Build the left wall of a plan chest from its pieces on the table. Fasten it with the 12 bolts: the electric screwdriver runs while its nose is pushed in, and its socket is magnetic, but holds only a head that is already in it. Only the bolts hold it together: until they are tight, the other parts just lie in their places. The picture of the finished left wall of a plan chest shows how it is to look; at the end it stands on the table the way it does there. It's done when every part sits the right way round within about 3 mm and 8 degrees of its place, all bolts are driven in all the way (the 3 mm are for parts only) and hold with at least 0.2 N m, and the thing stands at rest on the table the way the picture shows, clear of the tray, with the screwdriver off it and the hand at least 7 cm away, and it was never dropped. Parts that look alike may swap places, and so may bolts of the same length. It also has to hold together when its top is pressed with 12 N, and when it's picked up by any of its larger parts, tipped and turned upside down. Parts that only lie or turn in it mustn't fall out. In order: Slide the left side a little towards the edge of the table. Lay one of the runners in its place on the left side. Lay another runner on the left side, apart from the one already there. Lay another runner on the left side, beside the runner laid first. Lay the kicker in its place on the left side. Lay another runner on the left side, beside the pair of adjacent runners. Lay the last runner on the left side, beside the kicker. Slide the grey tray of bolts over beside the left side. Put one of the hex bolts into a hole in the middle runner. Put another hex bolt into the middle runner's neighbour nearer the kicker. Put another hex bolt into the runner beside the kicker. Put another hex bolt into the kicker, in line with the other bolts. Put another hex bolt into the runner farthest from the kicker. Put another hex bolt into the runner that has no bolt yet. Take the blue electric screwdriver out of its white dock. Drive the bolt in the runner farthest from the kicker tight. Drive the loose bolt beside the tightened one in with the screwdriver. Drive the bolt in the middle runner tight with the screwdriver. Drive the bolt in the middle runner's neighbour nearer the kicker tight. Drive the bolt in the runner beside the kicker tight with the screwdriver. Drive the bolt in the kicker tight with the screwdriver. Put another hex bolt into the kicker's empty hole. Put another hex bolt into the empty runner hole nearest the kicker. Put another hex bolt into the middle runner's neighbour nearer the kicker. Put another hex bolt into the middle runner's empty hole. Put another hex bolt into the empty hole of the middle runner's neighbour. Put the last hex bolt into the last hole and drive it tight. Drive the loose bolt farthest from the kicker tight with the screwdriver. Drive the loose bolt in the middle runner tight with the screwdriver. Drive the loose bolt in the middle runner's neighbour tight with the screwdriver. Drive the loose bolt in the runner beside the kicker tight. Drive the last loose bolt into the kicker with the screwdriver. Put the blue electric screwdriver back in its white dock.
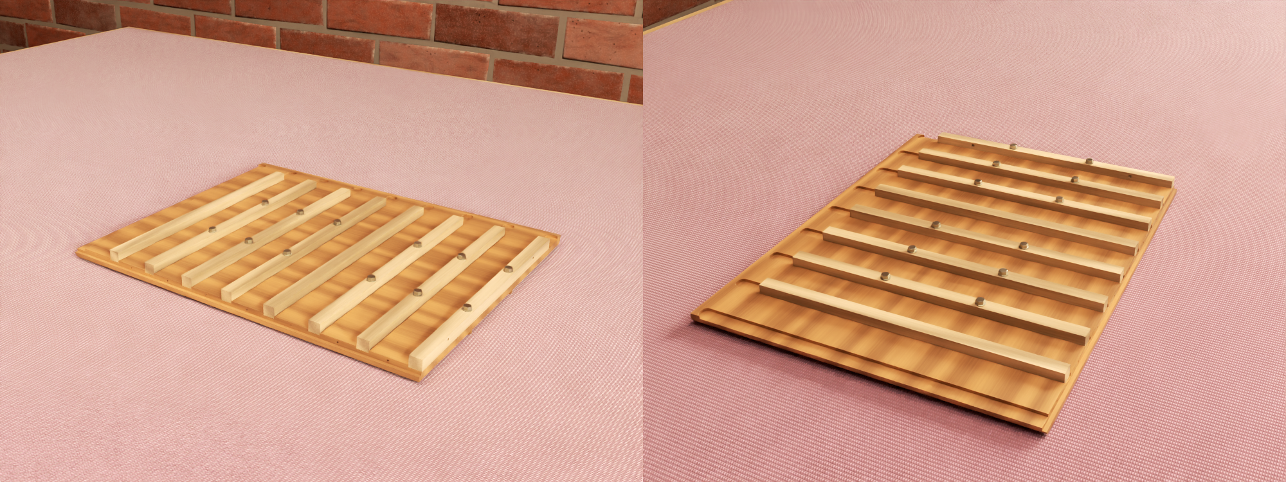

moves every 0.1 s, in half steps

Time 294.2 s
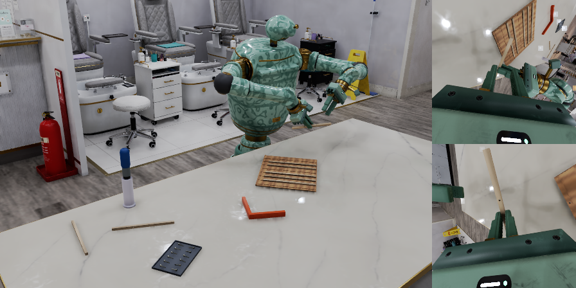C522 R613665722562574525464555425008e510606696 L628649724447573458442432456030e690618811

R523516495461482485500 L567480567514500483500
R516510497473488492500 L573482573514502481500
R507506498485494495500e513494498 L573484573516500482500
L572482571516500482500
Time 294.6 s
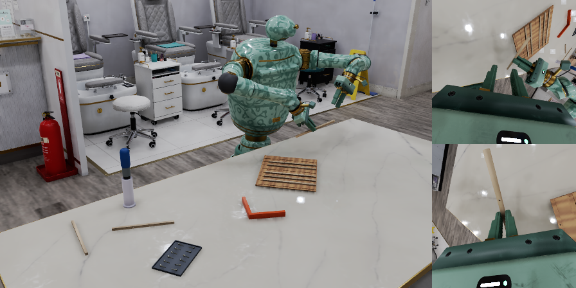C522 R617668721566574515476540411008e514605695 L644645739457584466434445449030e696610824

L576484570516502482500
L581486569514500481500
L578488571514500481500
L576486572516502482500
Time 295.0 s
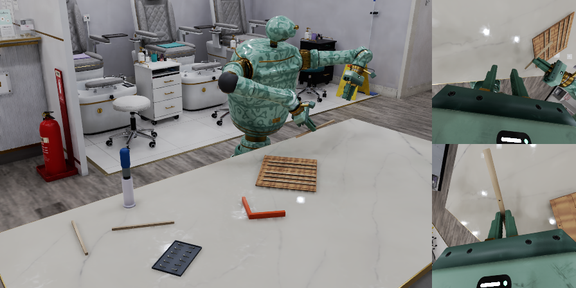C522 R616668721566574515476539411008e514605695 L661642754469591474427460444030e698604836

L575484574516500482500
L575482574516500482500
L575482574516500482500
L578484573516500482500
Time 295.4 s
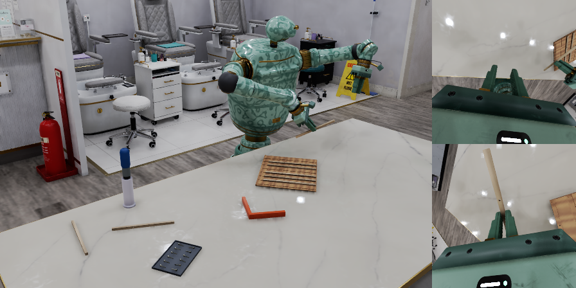C522 R616668721566574515476539411008e514605695 L677638770481597485423475441030e698600848

L578484573514500481500
L575484574514500481500
L565484567514500483500
L555484553513500485500
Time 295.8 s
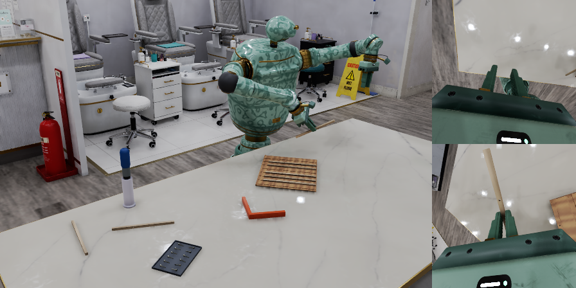C522 R616668721566574515476539411008e514605695 L693635785493600494421491439030e697598859

L541486536510500488500
L530490526507500492500
L516494516
hold
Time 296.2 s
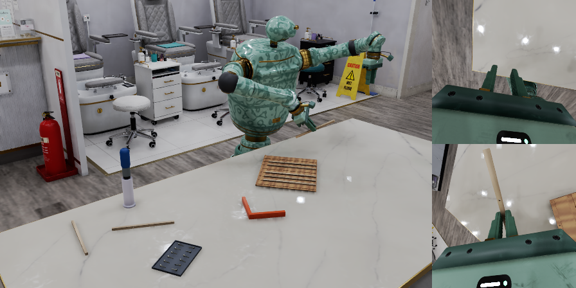C522 R616668721566574515476539411008e514605695 L700633791499600499421498439030e697597861

hold
hold
L499498502
hold
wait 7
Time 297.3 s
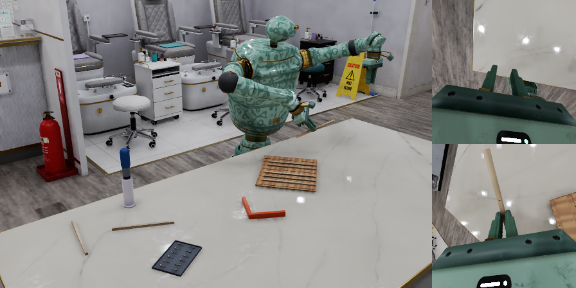C522 R616668721566574515476539411008e514605695 L700633791499600499421499439030e697597861

R495502496499498504500
R481512486495496515500
R462524475494494527500
R439536462492490539500
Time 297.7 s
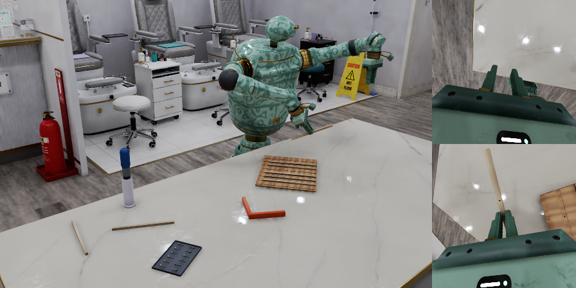C522 R611672717554583514474533409008e515603695 L700633791499600499421499439030e696597861

R423544453491486549500
R418548447491484556500
R424548449493484555500
R439550455494486546500
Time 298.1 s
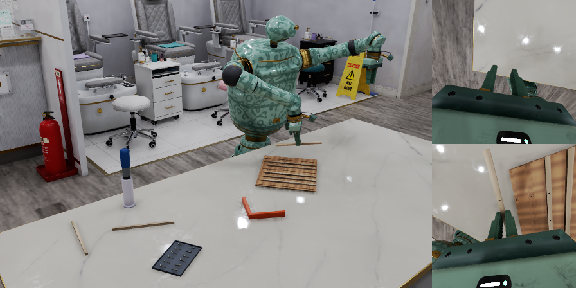C522 R594683706518597514476518405008e519598695 L700633791499600499421499439030e697597861

R454554467495488536500e539512497
R474550481498494520500
R489540494498498508500
R496524499
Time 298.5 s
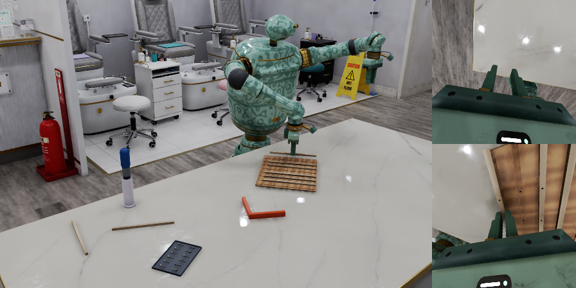C522 R589692703504599513478513403008e525602695 L700633791499600499421499439030e696596862

R500508500
hold
hold
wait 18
R500500500
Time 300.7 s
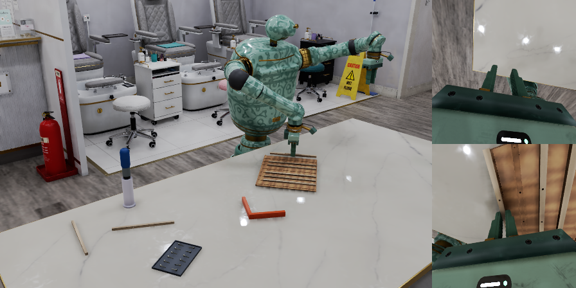C522 R590693703504599513478513403008e525602695 L700633791499600499421499439030e696596862

R500504500
R499510502
R499510502
R500508500500498500500
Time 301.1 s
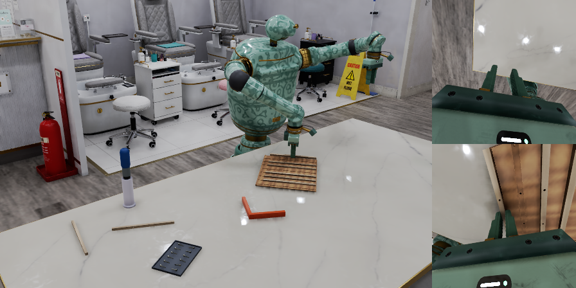C522 R590695703504599513478513403008e526603694 L700633791499600499421499439030e696596862

R501504498
hold
R499500497
R497500497
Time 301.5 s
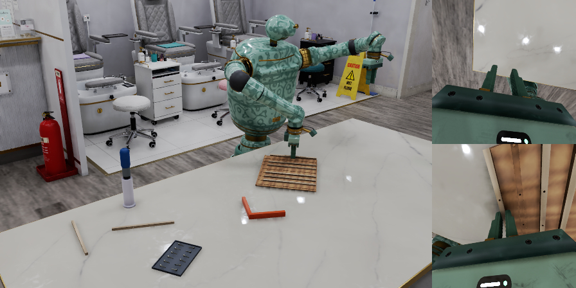C522 R590695702504599513478513403008e526604694 L700633791499600499421499439030e696596862

R497500497
R497500495
R497500495497500501500
R499502497495500503500
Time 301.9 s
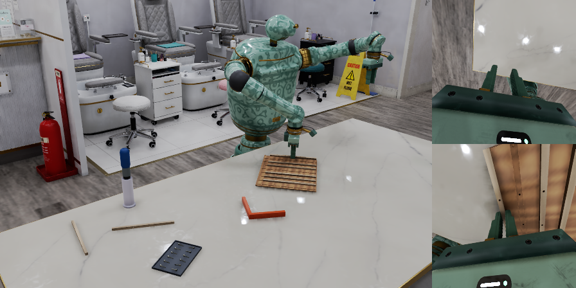C522 R589695702503599512478513403008e526604694 L700633791499600499421499439030e696596862

R498502499493500502500
R500502500493500502500e503502499
R503500499493500502500
R504500501493500502500e503506499
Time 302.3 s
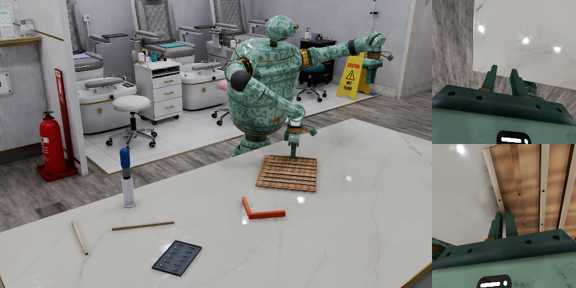C522 R590696702502600507478507403008e527604694 L700633791499600499421499439030e696597861

R504500501493500502500
R499500504491500501500
R497502503491500501500
R499502502493500502500
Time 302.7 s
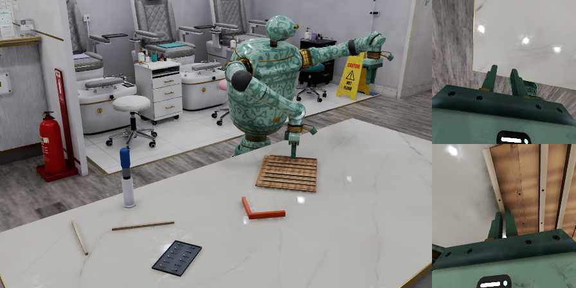C522 R590696702500600500477500403008e528603694 L700633791499600499421499439030e696597861

R499502502
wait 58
R499500504
R499498504500500500515
R499498504500500500512
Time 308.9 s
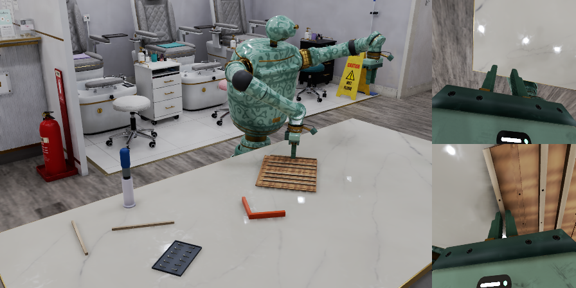C522 R590696702500600499477499403010e529603694 L700633791499600499421499439030e696597861

hold
hold
R500498500
R500490500
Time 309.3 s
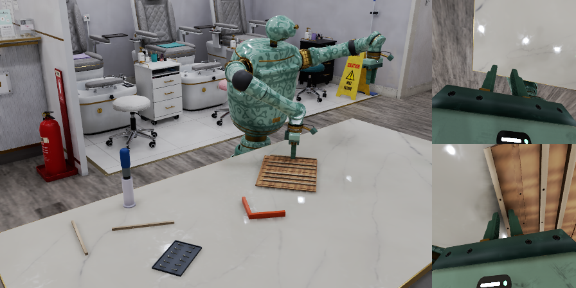C522 R590696703500600499477499403020e529603694 L700633791499600499421499439030e696597861

R500482500
R499470502
R502460501500498500509
R509468490500494500500
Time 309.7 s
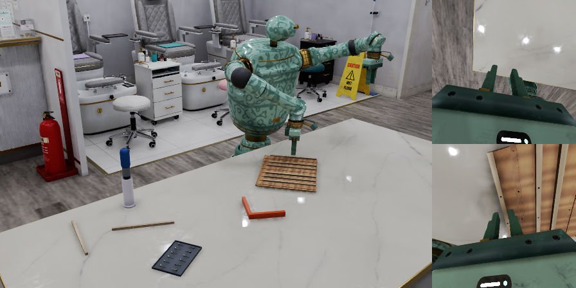C522 R590690703500600499478499402022e528600695 L700633791499600499421499439030e696597861

R519484481500486500527
R536490465500478500500
R550490453500470500519
R557488447498466499500
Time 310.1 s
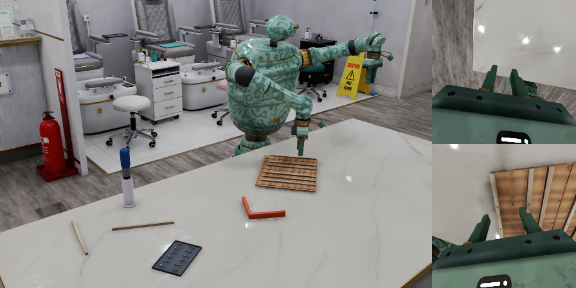C522 R598687695500600500494500400068e533599695 L700633791499600499421499439030e696597861

R556490448498466499511
R545492456500472500500
R537492463499476497505
R527492475499482497500
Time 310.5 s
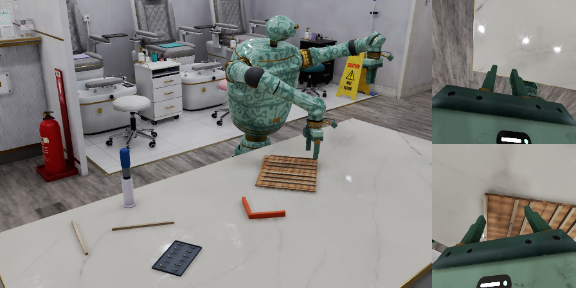C522 R608685685501600500516500401084e543600697 L700633791499600499421499439030e696597861

R516492484498490499500
R507496490498496499500
hold
R500500500500500500500
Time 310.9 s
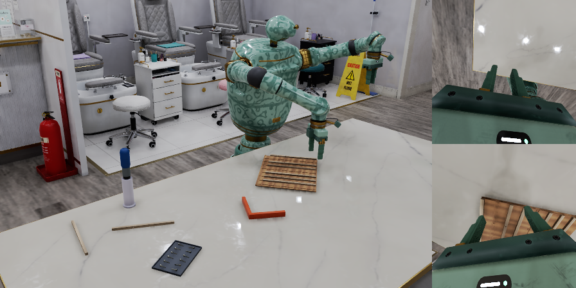C522 R610684683501600499521499402084e545601697 L700633791499600499421499439030e696597861

hold
hold
hold
R497498501 B500497500
B500492500
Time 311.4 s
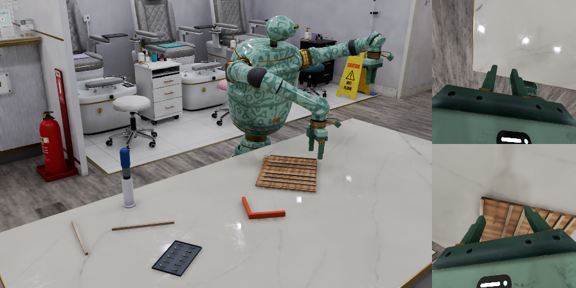C522 R610684683501600499521499402084e545601697 L700633791499600499421499439030e696597861

B501487500
B501481500
B501475500
B501470500
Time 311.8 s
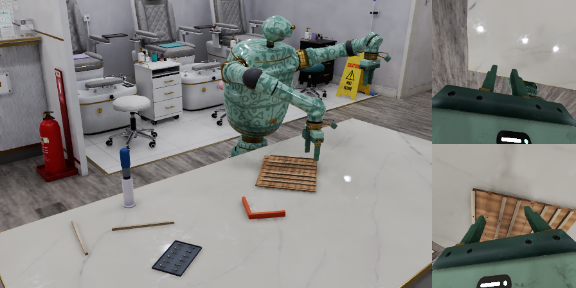C522 R604684678501600499521499402084e539601692 L694633786499600499421499439030e690597856

B501465500
B502460500
B502455500
B502450500
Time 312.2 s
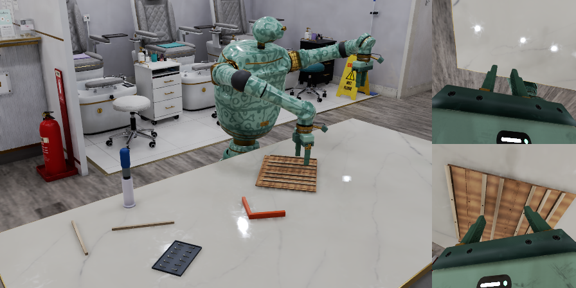C522 R591684666501600499521499402084e525601681 L681633775499600499421499439030e677597845

B502446500
B502443501
B503439501
B503436500
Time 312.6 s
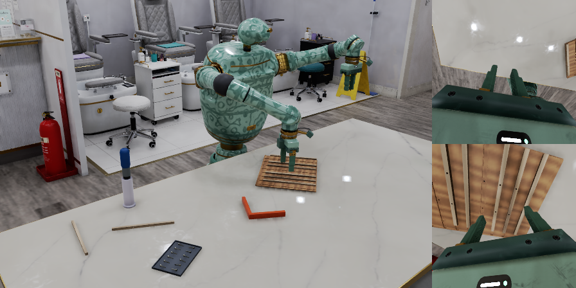C522 R572684651501600499521499402084e507601664 L661633759499600499421499439030e658597829

B503434500
B503432500
B503429500
B503428500
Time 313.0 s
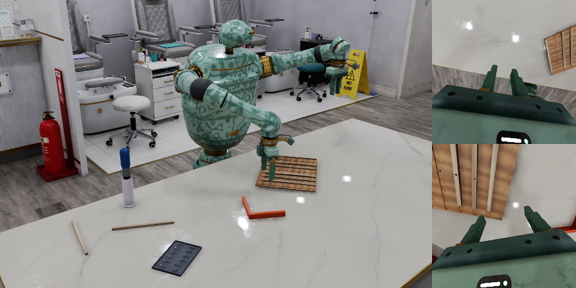C522 R549684631501600499521499402084e484601645 L639633740499600499421499439030e635597810

B503428500
B503427500
B503427500
B503427500
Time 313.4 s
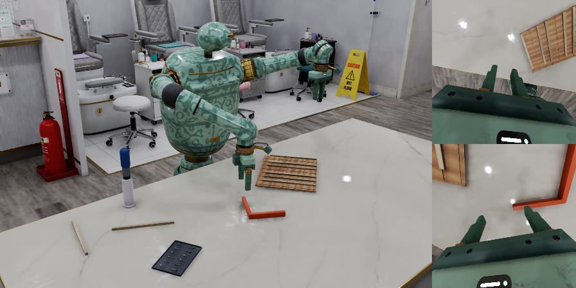C522 R524684610501600499521499402084e459601625 L614633719499600499421499439030e610597789

B503428500
B503430501
B503432501
B502434500
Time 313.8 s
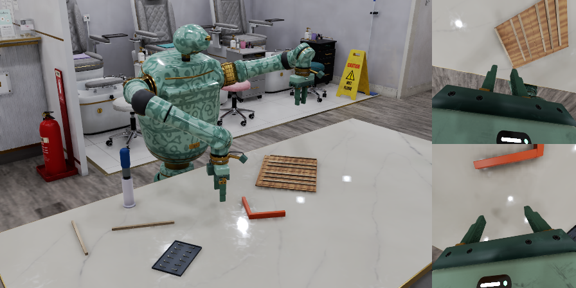C522 R501684591501600499521499402084e436601605 L591633699499600499421499439030e587597769

B502437500
B503440500
B502444500
B502447500
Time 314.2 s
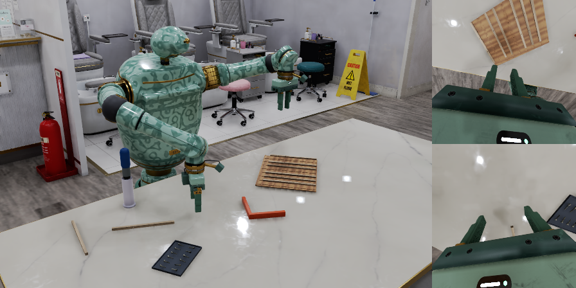C522 R481684573501600499521499402084e416601588 L570633682499600499421499439030e566597752

B502451500
B502456500
B502461500
B501466500
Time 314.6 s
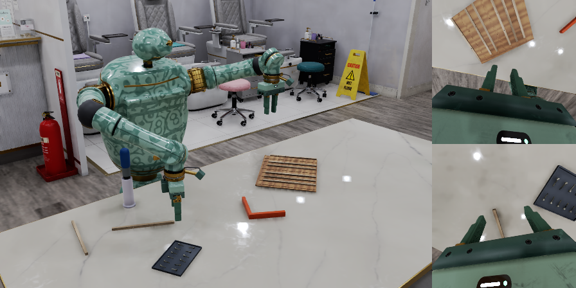C522 R466684561501600499521499402084e401601575 L555633669499600499421499439030e551597739

B501470500
B501476500
B501482500
B501487500
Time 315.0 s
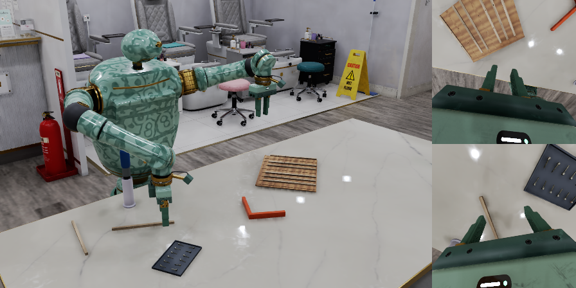C522 R457684554501600499521499402084e392601568 L547633662499600499421499439030e543597732

B500493500
hold
hold
hold
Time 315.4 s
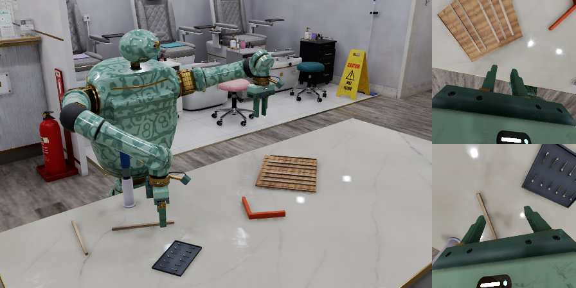C522 R456684553501600499521499402084e391601567 L546633661499600499421499439030e542597731

hold
hold
hold
hold
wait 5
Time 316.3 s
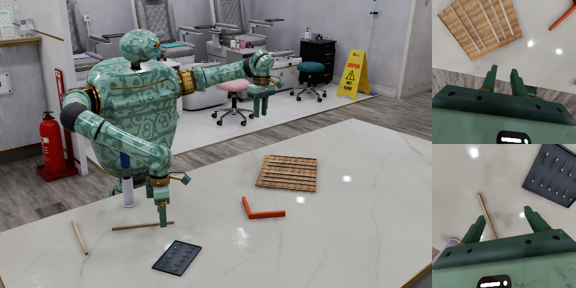C522 R456684553501600499521499402084e391601567 L546633661499600499421499439030e542597731

hold
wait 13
R498502508500500500487
R494510519
R488520532500500500468
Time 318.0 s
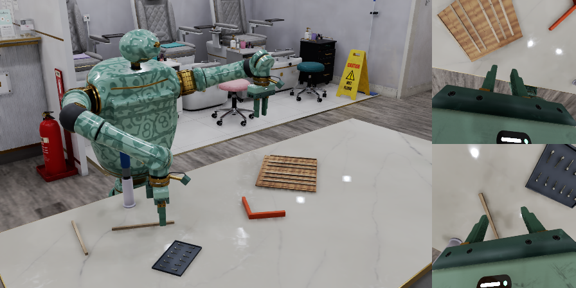C522 R455686555501600499521499402057e390601567 L546633661499600499421499439030e542597731

R484528545
R484534550500502500481
R488538546
R491536535500500500497
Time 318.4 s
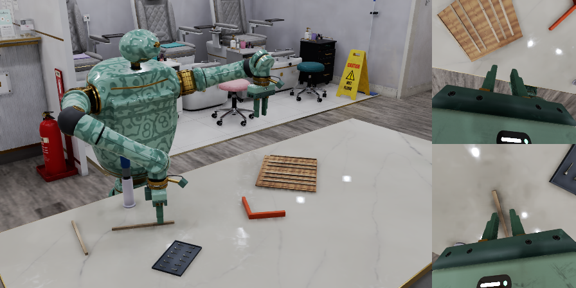C522 R452694565500600499520499402022e389603566 L546633661499600499421499439030e542597731

R495532517
R496522505
R497512503
hold
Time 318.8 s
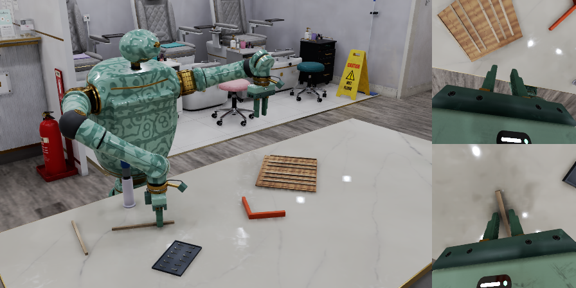C522 R452698567500600499520499402022e390606566 L546633661499600499421499439030e542597731

R500500500
R501500498500500500478
hold
hold
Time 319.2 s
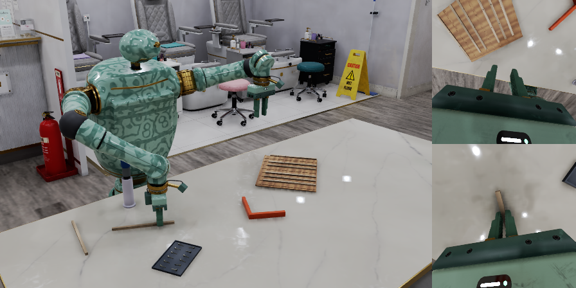C522 R452698566500600499520499402008e390606566 L546633661499600499421499439030e542597731

hold
hold
hold
hold
hold
R497498501
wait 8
R500498500
R500492500
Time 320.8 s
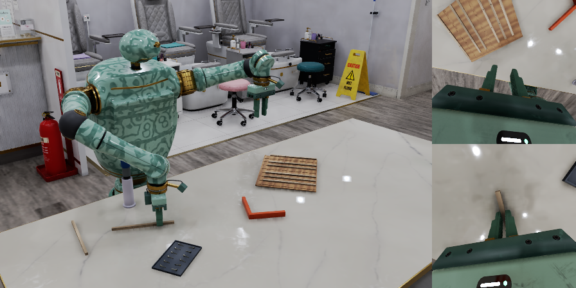C522 R452698566500600499520499402008e390606566 L546633661499600499421499439030e542597731

R501482503
R505470506
R508458513500498500500 L496500499500500500505
R516440524503488497500 L488500486496500505500
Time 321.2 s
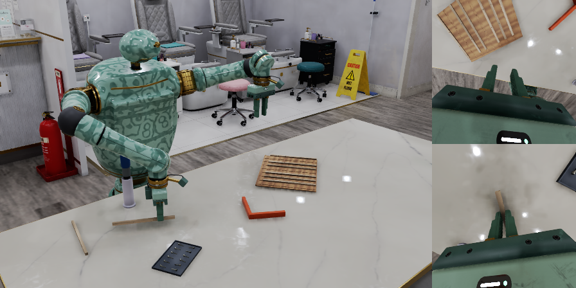C522 R453692568501600499521499402008e389603566 L545633661499600499421499439035e542597731

R523424532507474492500 L476502469493500510500
R529424541509458486500 L460506448486500517500
R534434551510444480500 L446510431480500523500
R537448556510434476500 L439512422480500525500
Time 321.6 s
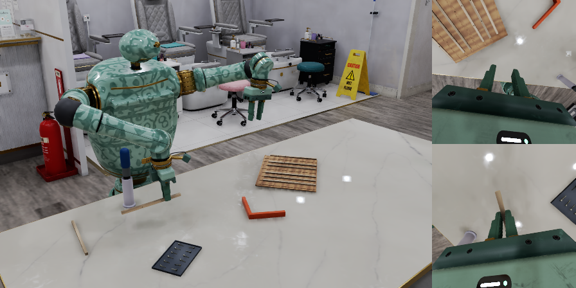C522 R459676576510599506549501413008e387596566 L537634650487599490422483440035e543598726

R538456554507430471500 L435514419479500527504
R538460554504430468500 L434512416477500526500
R539462556503432465500 L435508419477500526503
R539460556501434465500 L432506422477500526500
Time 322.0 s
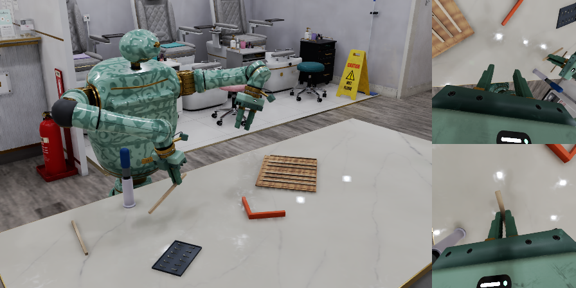C522 R468667588526595519585487450008e385597566 L523637632468592476427460444042e544602716

R538460554497434461500 L433506426477500526500
R540460552494436458500e499510497 L436508430479500527500
R540460552490438457500 L442508431480500525504
R539458550489440457500 L452504439481498521500
